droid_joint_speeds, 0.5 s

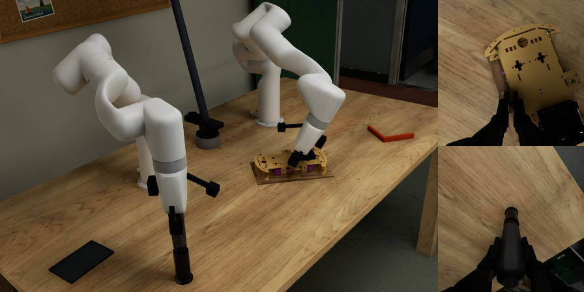R joints 84 -37 -103 107 -38 69 -49, 500 -608 179, -1 0 -100, 68 -73 -1, 33. L joints 79 43 -56 104 57 80 29, 432 -14 75, -39 -23 -89, -49 87 0, 6. Camera 1227 -1187 815, -63 64 -44, 73 68 -6

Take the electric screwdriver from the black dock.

[-0.05, 0.07, 0.12, -0.13, 0.10, 0.17, -0.06, 1.00, 0.00, 0.00, 0.00, 0.00, 0.00, 0.00, 0.00, 0.76]
